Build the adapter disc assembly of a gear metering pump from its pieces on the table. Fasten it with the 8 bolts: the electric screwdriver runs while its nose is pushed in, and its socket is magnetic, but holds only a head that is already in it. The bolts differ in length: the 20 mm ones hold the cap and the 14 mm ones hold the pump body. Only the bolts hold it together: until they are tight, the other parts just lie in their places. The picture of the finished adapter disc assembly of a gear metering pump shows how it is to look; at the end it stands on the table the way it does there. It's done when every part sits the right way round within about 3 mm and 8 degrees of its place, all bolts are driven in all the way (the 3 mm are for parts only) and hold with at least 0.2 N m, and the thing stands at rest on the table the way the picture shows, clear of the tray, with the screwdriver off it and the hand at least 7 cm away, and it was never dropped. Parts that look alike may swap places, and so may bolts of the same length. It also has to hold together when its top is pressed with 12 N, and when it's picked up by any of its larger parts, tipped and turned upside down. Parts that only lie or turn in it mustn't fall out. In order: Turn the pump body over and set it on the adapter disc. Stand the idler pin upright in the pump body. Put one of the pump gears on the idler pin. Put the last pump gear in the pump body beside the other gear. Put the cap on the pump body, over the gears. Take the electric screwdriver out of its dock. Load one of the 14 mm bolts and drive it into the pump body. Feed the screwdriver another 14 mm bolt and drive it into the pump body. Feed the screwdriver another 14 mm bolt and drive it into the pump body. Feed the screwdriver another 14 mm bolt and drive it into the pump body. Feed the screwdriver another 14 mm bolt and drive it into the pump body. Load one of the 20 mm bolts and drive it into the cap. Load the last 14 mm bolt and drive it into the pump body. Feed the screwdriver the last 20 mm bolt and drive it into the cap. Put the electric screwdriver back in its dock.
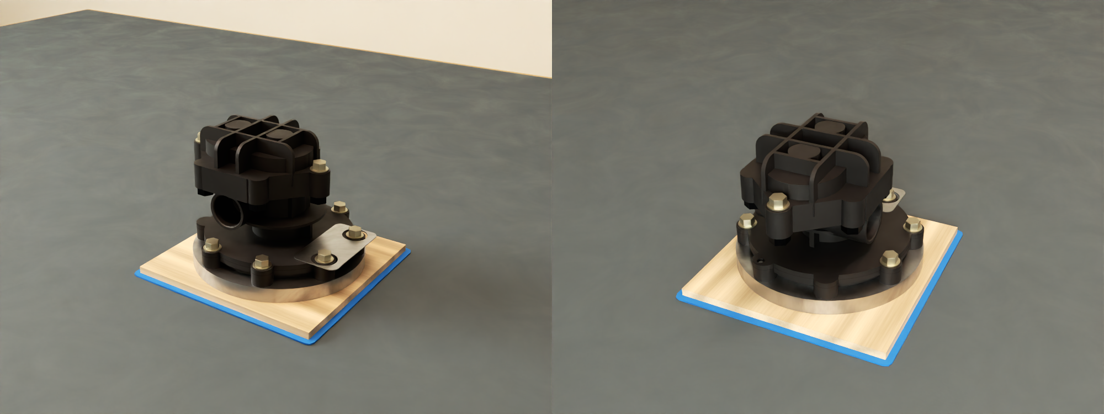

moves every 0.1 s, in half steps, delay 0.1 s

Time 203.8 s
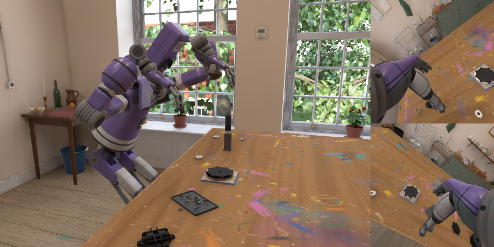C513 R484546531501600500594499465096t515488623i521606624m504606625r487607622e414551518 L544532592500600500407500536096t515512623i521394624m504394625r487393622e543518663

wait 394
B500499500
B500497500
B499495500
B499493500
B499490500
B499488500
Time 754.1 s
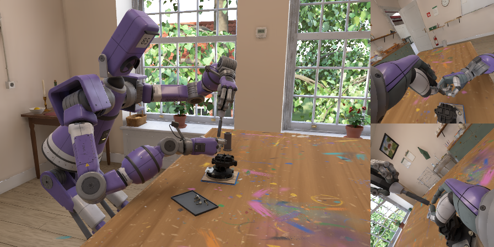C513 R535580526559510580581500441000t518537606i519557607m506543568r490542560e424604472 L537549533477594476485520597020t514471624i524438625m507433624r490456556e517546623

R483524474495502509500m500500502 L477484539494498485500t501469488m497524488
R480512466490502518500m500500502r500499504 L459492560490496478500e469508589
R478502463485502527500m500500502 L451504572489494475500t501470488i500503499m499524487
R478498463483504532500m500500502 L450512570487496475500t498473489i500501500m507524487
R479496462483506532500m500501502 L460536552489498482500t496474489
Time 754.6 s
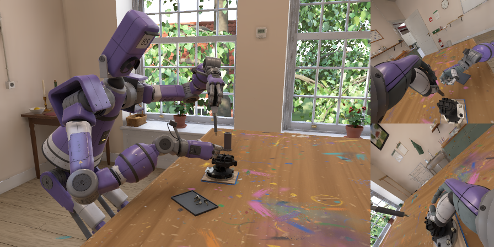C513 R530584518557526578579507439000t518536606i519558608m506542572r490540566e421599464 L529547546496595468486531594016t518468624i524440624m499435624r490456556e510547641

R479496462481506532500 L475570530495498490500t495474489m506523488
R480494460481506532500e517444461 L489590515499500496500t494475490e460522544
R480492460481506532500m500501501 L492596512499500497500t493476490m507521489
R480494460481508532500 L494590511499500497500
R479496462481510532500 L494582511499500497500t492477490i500499500m506520491
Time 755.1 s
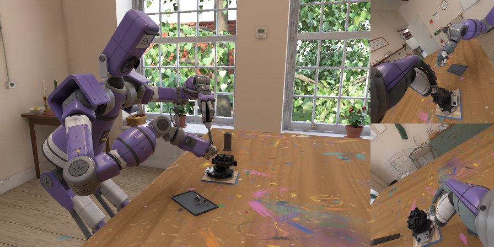C513 R524584506550554567571519432000t518536606i519558608m506543574r490540566e424585453 L524568553504593464487536592017t517469624i524440624m502434624r490456556e497553658

R478498463479510531500 L496566505t494477491i500498501m501519492
R478498465480510529500 L497546497t498477491i500496501
R480496464480512529500 L500528494t501477492m500521491
R481496462478512529500 Lt502478493i498509496
R480496464478512529500 Lt503478492
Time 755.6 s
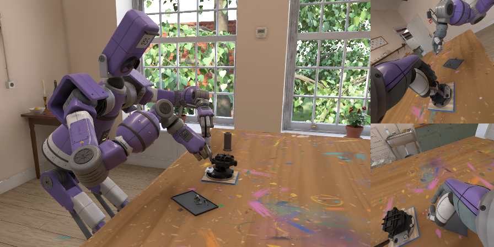C513 R518584496538578550557524421000t518536606i519558608m506544574r490540566e431576450 L524582553505593464488537592021t510470624i524438625m507432625r490456556e493558661

R480498466479514527500 Lt503476492m497522490
R480498466477514526500e529460495 Lt504474491i498506498
R480498464477514526500e525444489 Lt505471490i498507498m497523489
R479510462475516525500e516444489 Lt505469488i498508497m499523488
R477528461475516525500e511454491 Lt504468488
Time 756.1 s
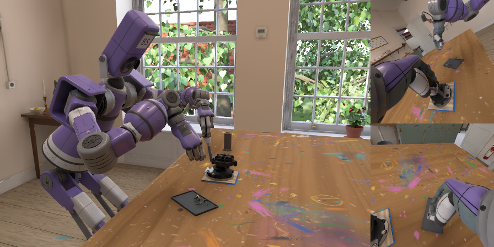C513 R511585485522593528540518410000t518536606i519558608m506544574r490540566e438566448 L524582553505593464488536592020t512472624i523441624m505434624r490456556e493558661

R480554466478514522500e506468494
R487578470479514518500e505476497 Li499508497e499494502
R487588475480512515500e508480501 Lt504468488i499507497m498521489
R487590477483510513500e511496506 Lt504469489i499506498
R485574480486510512500 Lt504470489
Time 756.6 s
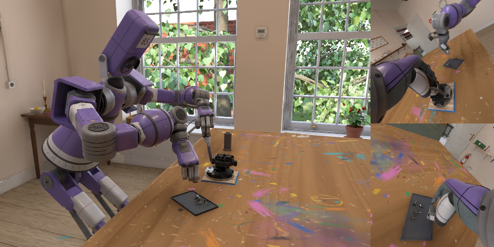C513 R506604476506600507526505403000t518536606i519558608m506544574r490540566e440557447 L524582553505593464488536592020t513473625i523441624m507435624r490456556e493557661

R490554486489508509500 Lt503471489m498520490
R494532492494504504500 Li499506498
hold
Lt502470489m501520490
Li499508498
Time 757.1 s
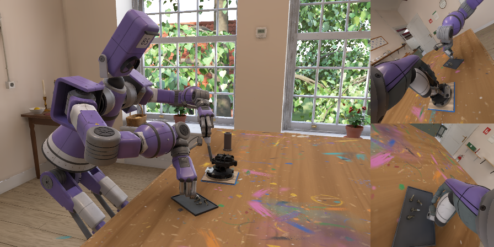C513 R504614473501600500521500402000t518536606i519558608m506544574r490540566e442560448 L524582553505593464488536592020t515472625i523440624m503435624r490456556e493557661

Lt501470488i499508497m502520489
Lt500470488
Lt500470489m501520490
Li499506498
hold
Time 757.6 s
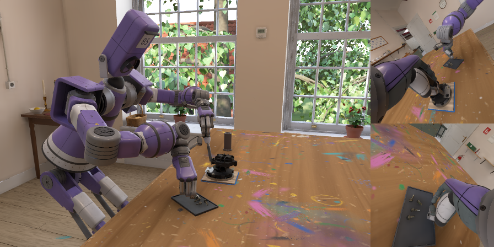C513 R504614473501600500521500402000t518536606i519558608m506544574r490540566e442560448 L524582553505593464488536592020t514473625i523441624m506435624r490456556e493557661

hold
hold
Lt500470489
Li500505498
Lt500471489m499519490
hold
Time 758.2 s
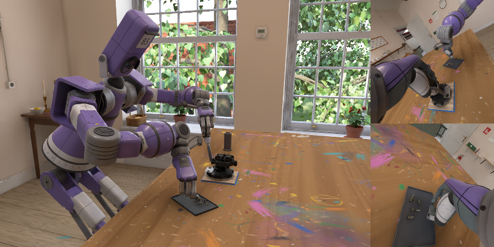C513 R504614473501600500521500402000t518536606i519558608m506544574r490540566e442560448 L524582553505593464488536592020t514473625i523441624m506435624r490456556e493557661

Li499504499
Lt501469489i499505499m501520490
Lt501469488i499506498m501521489
hold
L500498500501500498500t500470489i499505498m502520490
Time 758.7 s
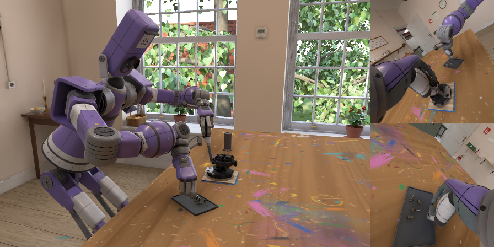C513 R504614473501600500521500402000t518536606i519558608m506544574r490540566e442560448 L524582553505593464488536592018t515471624i524442624m502436624r490456556e493557661

Lm505520489
Lt497472489i499503499m504521489
Lt498472489i499502499m500520490
Lt499473490m500520491
Li499501500m499520491
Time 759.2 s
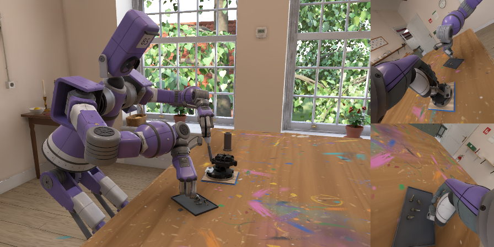C513 R504614473501600500521500402000t518536606i519558608m506544574r490540566e442560448 L524582553506593464488536592018t514470624i524443623m506433624r490456556e493557661

hold
Lt501474490m500521490
Lm501522489
Lt500475491m501521490
Lt501475491m499520491
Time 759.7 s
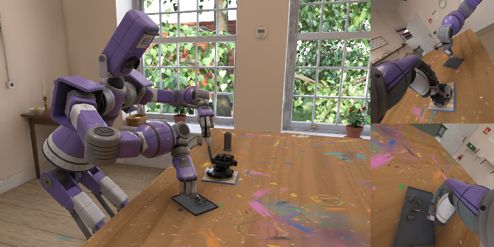C513 R504614473501600500521500402000t518536606i519558608m506544574r490540566e442560448 L524582553506593464488536592018t513470624i524442624m506433624r490456556e493557661

hold
Lt501476491
Lm501522489
Lt501475491m501523489
Lt501474490m501523488
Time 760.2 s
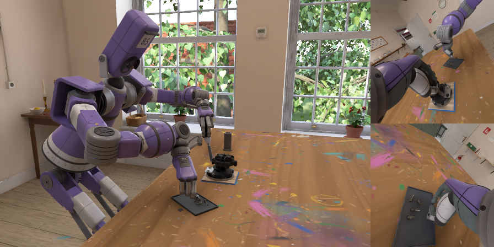C513 R504614473501600500521500402000t518536606i519558608m506544574r490540566e442560448 L524582553506593464488536592018t514470624i524442624m505433624r490456556e493557661

hold
Lt500474490i499503499
Lm500521490
hold
Li499502499
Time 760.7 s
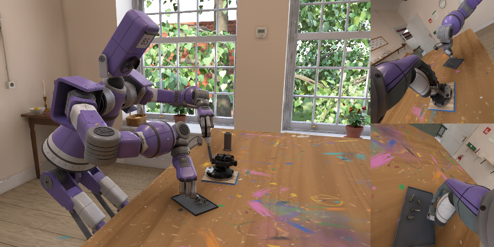C513 R504614473501600500521500402000t518536606i519558608m506544574r490540566e442560448 L524582553506593464488536592018t514470624i524442624m505433624r490456556e493557661

Lm500523489
hold
Lm501524488
Lt500473490i499504499
Lt500472489m504524488
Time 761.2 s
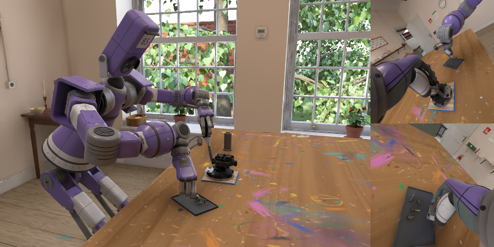C513 R504614473501600500521500402000t518536606i519558608m506544574r490540566e442560448 L524582553506593464488536592017t515470624i524442624m501434624r490456555e493557661

Lt499472489
Lt498473489i499502499
Lt496474489m507521488
Lt495475490m507521489
Lm505519490
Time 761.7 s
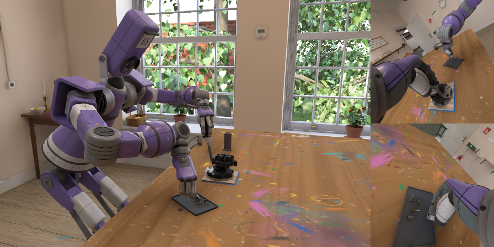C513 R504614473501600500521500402000t518536606i519558608m506544574r490540566e442560448 L524582553506593464488536592017t515470624i523442624m505434624r490456556e493557661

Li499499500m498520491
Lt504474491i499496501m496520492
Lt506475491
Lm498521491
Lt504475491i499501500m500525488
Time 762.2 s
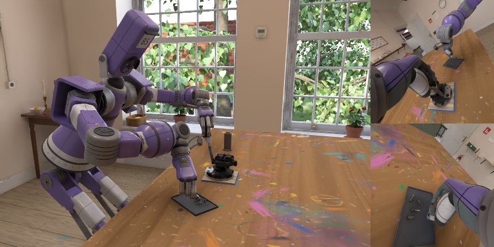C513 R504614473501600500521500402000t518536606i519558608m506544574r490540566e442560448 L524582553506593464488536592018t512470624i523442624m505432625r490456556e493557661

Lt503473489i499503499m500526487
Lt503471489
Lt504471489m496523489
Lt507472490i499501500m495522490
Li499500500
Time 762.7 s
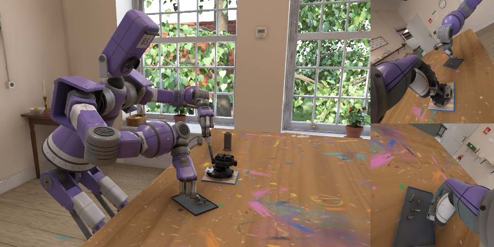C513 R504614473501600500521500402000t518536606i519558608m506544574r490540566e442560448 L524582553506593464488536592018t510470624i524442624m509432624r490456556e493557661

Lt507474490m498523489
Lt503475491i499502499
Lt501476491i499503499m500522490
Lm499521490
Lt500475491
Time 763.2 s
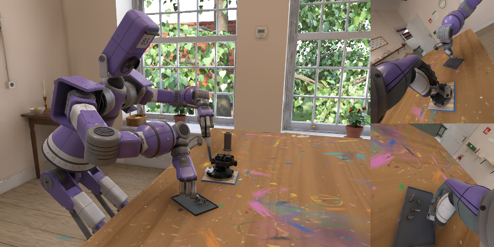C513 R504614473501600500521500402000t518536606i519558608m506544574r490540566e442560448 L524582553506593464488536592018t516470624i524441624m507432624r490456556e493557661

Lm498522490
hold
Lm498523489
hold
Lm501523488
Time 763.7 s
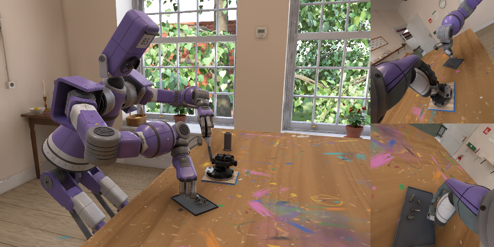C513 R504614473501600500521500402000t518536606i519558608m506544574r490540566e442560448 L524582553506593464488536592018t516470624i523441624m503434624r490456556e493557661

Lt499475490m503522489
Lt497475490
hold
Lt495475490m504522489
hold
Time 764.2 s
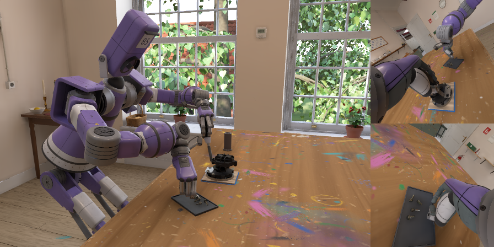C513 R504614473501600500521500402000t518536606i519558608m506544574r490540566e442560448 L524582553506593464488536592017t518469624i523441624m502434624r490456556e493557661

Lt495474490m502520491
Lt498474490i499499500m498519491
Lt501475491i499497501
Lt503476492m498519492
Lt503476491i500499500m499521491
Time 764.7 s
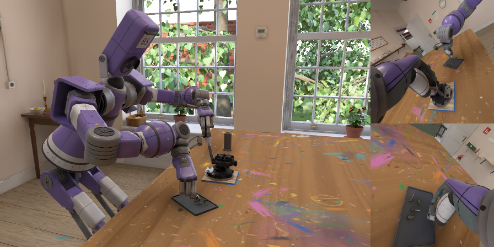C513 R504614473501600500521500402000t518536606i519558608m506544574r490540566e442560448 L524582553506593464488536592019t512470624i523442624m507432624r490456556e493557661

Lm499521490
hold
Lt502474490i499501500m498525488
L498500499t502471489i499502499m498526487
R508508501500504500500 L496506499494504504500i499503499
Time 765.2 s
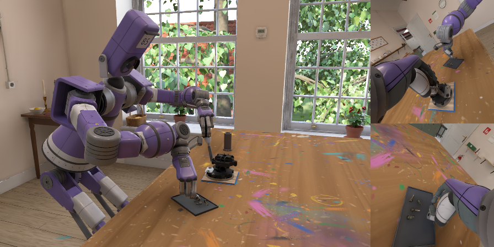C513 R504614473501600500521500402000t518536606i519558608m506544574r490540566e442560448 L524582553506593464488536592018t515470624i524441624m503433624r490456556e493557661

R519518500500510500500 L494514498490508511500
R527524502500514500500 L496516499492506510500t501471489m495521490
R525524502500514500500 L499512497497504503500t503472490i499501500m493520491
R517520499500510500500 L499508497t503474491i499500500m494519492
R507514498 L498506499500500500500t503475491m498520490
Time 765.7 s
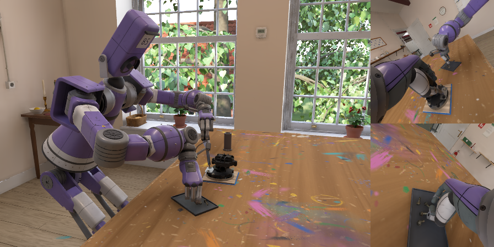C513 R509619473500600500511500401000t518536606i519558608m506544574r490540566e447563452 L523585552499591459490540591020t514471625i523440625m506433624r490456556e493559661

R502514501e505500504 L497506501t501476491i500502499
R502514501 Lt500474491i500504499m501521490
R503508497 L499504502t500471489i499505499m500521490
R502504492 L499502504t500468487i499505498m499522489
R503500490 L497502503t500469487m497521490
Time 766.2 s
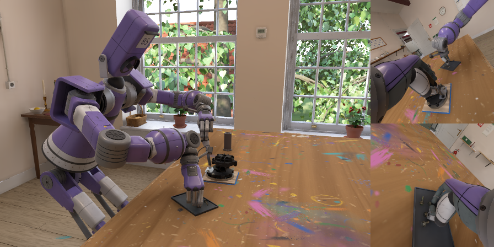C513 R510622472500600500510500401000t518536606i519558608m506544574r490540566e448564453 L522586553499591459490540591020t516472625i524440625m509434624r490456556e492560661

R504500489 L497500501502500501500t501470488i499503499m496520491
R503500490 L504494489513500506500m495522490
R503502490 L512490470526498511500t503468487i499504499m498523489
R504504489 L516490459532498511500t503469487
R504504489 L516494457534498511500
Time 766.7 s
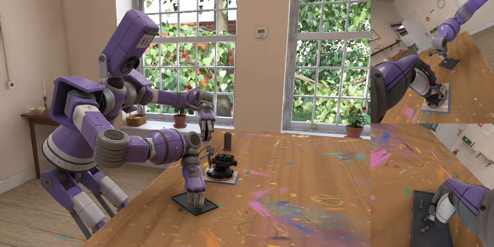C513 R511622470500600500510500401000t518536606i519558608m506544574r490540566e447564453 L523585549495595470488529595016t517469624i523442624m499435623r490456556e497560656

L514498458532496511500t497472488m507520491
R502500501 L512502462529496509500m507521490
R501500503i499500501 L508506475519498506500t494473488m506521491
L504508487510500503500t494472488m500521491
R499500502 L502508494t494475490i500501500
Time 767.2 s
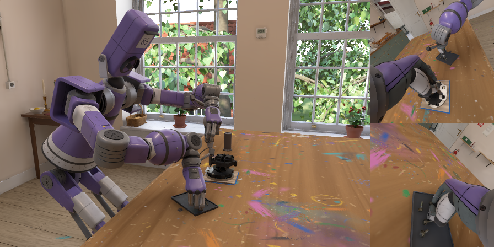C513 R512622469501600500510500401000t518536606i518558608m506544574r490540566e447564452 L526584541488599493484505599014t519468623i523442624m510434623r490456555e510558637

Lt494476490i500499500
Lt493477491m499522490
Lt492478491
Lt495477491i499508497m500519493
Lt495476490
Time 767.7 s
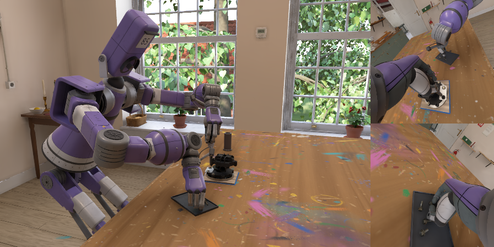C513 R511622469501600500510500401000t518536606i518558608m506544574r490540566e447564452 L526584541488599494484504599014t518467623i523442624m505435623r490456555e511558636

Li499504498m500521491
Lt494476490i499501499
Lt493477490m500520491
hold
Lt493476490i500502499
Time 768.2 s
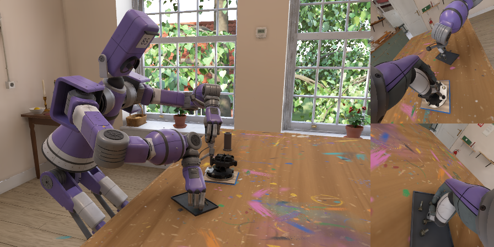C513 R511622469501600500510500401000t518536606i518558608m506544574r490540566e447564452 L526584541488599494484504599013t518467623i522444623m505435623r490456555e511558636

Lt493475489i500503499
Lt493474489m501521490
hold
hold
Ri500501500 Lt493475489
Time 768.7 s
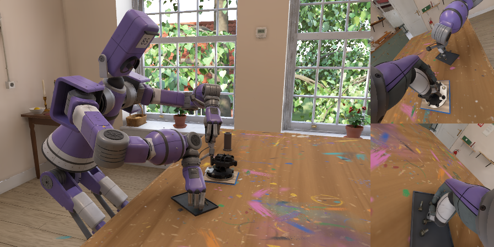C513 R511622469501600500510500401000t518536606i518558608m506544574r490540566e447564452 L526584541488599494484504599012t517467623i523444622m504435623r490457555e511558636

Lt492475489
hold
hold
L501506503t492475489
L501498503
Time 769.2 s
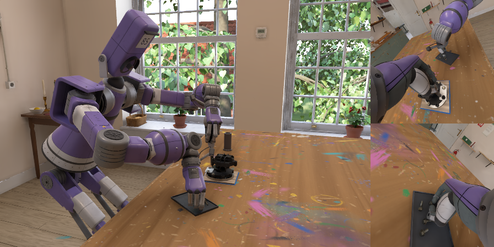C513 R511622469501600500510500401000t518536606i518559608m506544574r490540566e447564452 L526584541488599494484504599012t516467623i523445622m504435623r490456555e511558636

L498490506498500499500i500501500
L496494513490502497500t492475489
Ri499500500 L493496523481502494500t494476490i499503499m502519492e473504550
L487500532473502491500t496477491i499502499m502518493
L486502537470502490500t497478492m501518493
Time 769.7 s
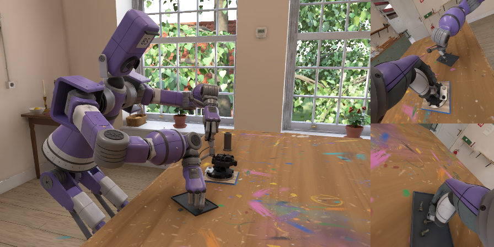C513 R512622469501600500510500401000t518536606i518559608m506544574r490540566e447564452 L525583544491598485485514598013t511469624i522447622m506434624r490456556e508559641

L488502538470502490500t499479492i501497501
L489502532473502491500t500481493i501496501m498517492
Ri500499500 L492502525479502493500t501482494i501498501m499515494
L494500517485502495500m499515494
L498500508492502498500t502480493i500502499m499516493
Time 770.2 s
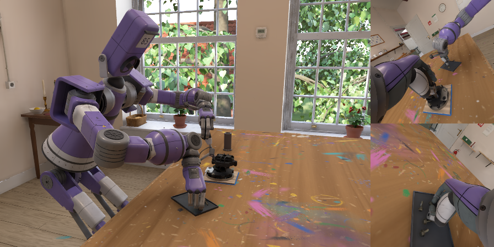C513 R511622469501600500510500401000t518536606i518558608m506544574r490540566e447564452 L523583552498592462489538592015t510469624i523444623m507434624r490456556e495560659

hold
hold
L500498500t502478492m499517492
Lt503475491i499502500m499518492
hold
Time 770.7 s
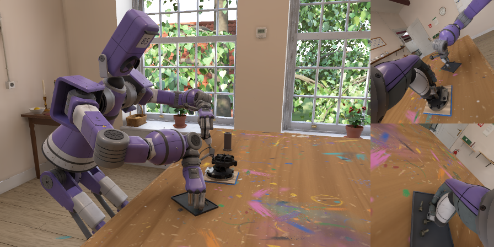C513 R512622469501600500510500401000t518536606i518558608m506544574r490540566e447564452 L522583552498591460490540591014t512469624i523446622m506435624r490456556e493559660

Ri500500501 Lt502474490i499503499m500519491
Lt500475491i500501500m500520491
Ri500501501 Lt499477491i500499500m500519491
Lt499477492m499519492
Lt499480493i501498501m499516494
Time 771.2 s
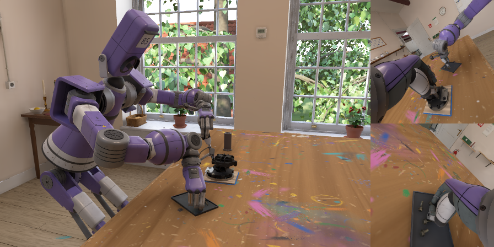C513 R511622469501600500510500401000t518536606i519558608m506544574r490540566e447564452 L522583552498592460490540591013t514469624i522447622m507435624r490456556e493559660

Lt499481494m498515494
Lt499482494i501498501
Ri499501500 Lt500484495m500513495
Lt500485495m500512495
Lt500486496m500513495
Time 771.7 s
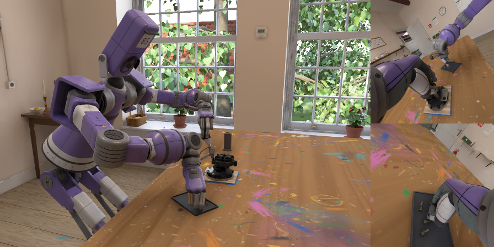C513 R512622469501600500510500401000t518536606i518558608m506544574r490540566e447564452 L522583552498592460490540591015t514469624i523444623m506435625r490456556e493559660

hold
hold
Lt499485495
hold
Li500499500m500512495
hold
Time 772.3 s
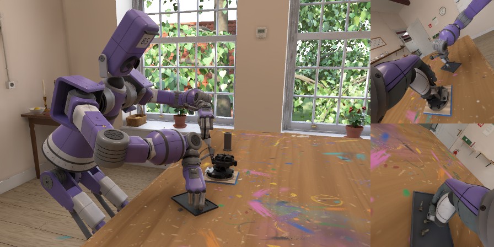C513 R512622469501600500510500401000t518536606i518558608m506544574r490540566e447564452 L522583552498592460490540591015t515470624i523444623m506436625r490456556e493559660

Lt499484495i499500500m499513495
Lt499483494i499501499m499514494
Lt499481494i500502499
hold
Lt499480493i500502500m499515493
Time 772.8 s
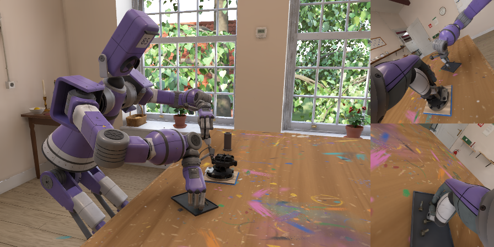C513 R512622469501600500510500401000t518536606i518558608m506544574r490540566e447564452 L522583552498592460490540591014t515469624i522445622m506436625r490456556e493559660

Lt500479493
Lt500480493
Lt499481494
Ri500500501 Lt498482494i500499500
Lt498483494m501514494
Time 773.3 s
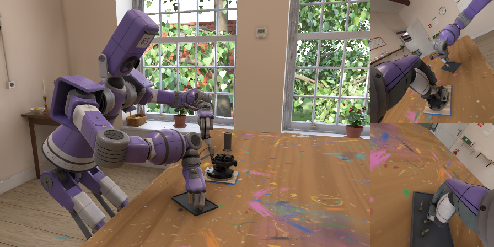C513 R512622469501600500510500401000t518536606i518558608m506544574r490540566e447564452 L522583552498592460490540591013t515469624i522446622m505436624r490456556e493559660

hold
Lt498484495
Ri499500500 Lm499513495
Lm499513494
hold
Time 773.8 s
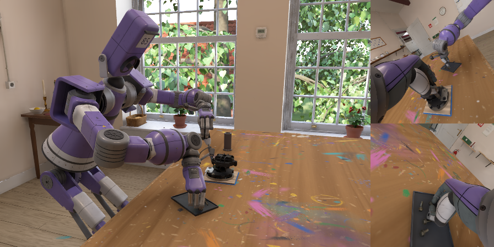C513 R512622469501600500510500401000t518536606i518558608m506544574r490540566e447564452 L522583552498592460490540591014t515469624i522445622m506436625r490456556e493559660

Li500499500
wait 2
Lt499482494i500501500m499514494
Lt499481494
Lm499515494
L504500501498504508500
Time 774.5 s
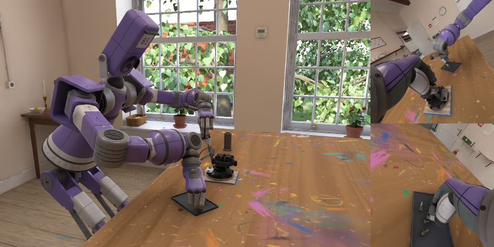C513 R512622469501600500510500401000t518536606i518558608m506544574r490540566e447564452 L522583552498592460490540591014t515469624i522445622m506436625r490456556e493559660

L508502502497510516500t499483494m499514494
L510504503499514523500t499484495i500499500
L510504503499516523500m499513494
L506506502497512516500t498485495
L502508501t498484495
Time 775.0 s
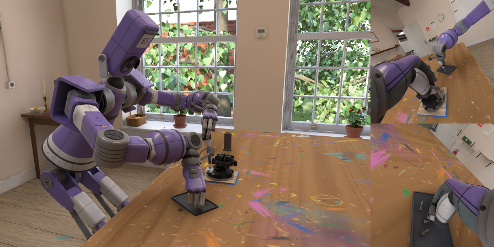C513 R512622469501600500510500401000t518536606i518558608m506544574r490540566e447564452 L524584553481589459493540591014t516469624i522445622m506436625r490456556e496563656

Ri500501500 L500508500t498483494m500514494
L500508500t498482494i500501500
L500508500t498481494m500515494
L500508500i500502500
L497508501i500501500
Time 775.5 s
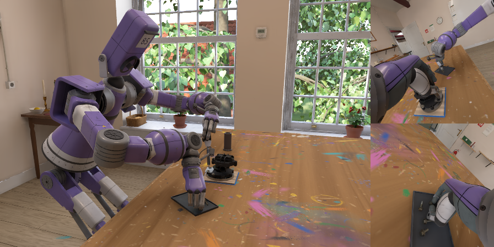C513 R511622469501600500510500401000t518536606i518558608m506544574r490540566e447564452 L524585553478588459493541591014t516469624i522445622m506436624r490456556e496564656

L497506503t498482494m499514494
L499506504502500501500t498483495i500499500m499513495
L499506502504500501500t498484495m499512495
Ri499500500 L504502489515498505500t498485495
L510496470526496511500i500499500
